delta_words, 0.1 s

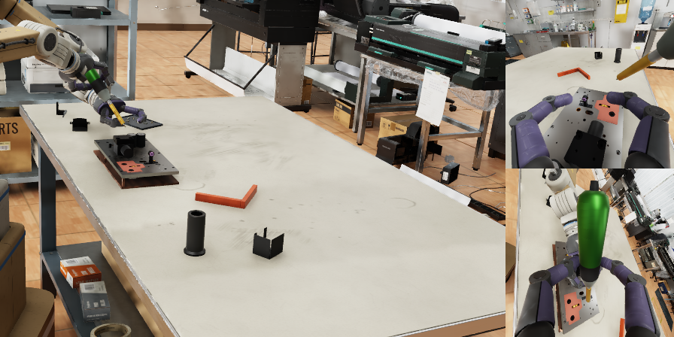R -385 447 1898, 26 49 83, 79 -61 11, 27, tips 0 -21 145, 0 22 146. L -285 560 1915, 70 20 -69, -70 1 -71, 47, tips 0 32 130, 0 -32 131. Base. Camera 1457, 3 33 94, 100 -8 0

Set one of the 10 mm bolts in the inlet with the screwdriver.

R right 33 down 1 near 14 tipaway 7 cw 10 tipleft 7 close 15t500528486i500461479 L near 2 tipnear 1t500500500i500500500 B500500500
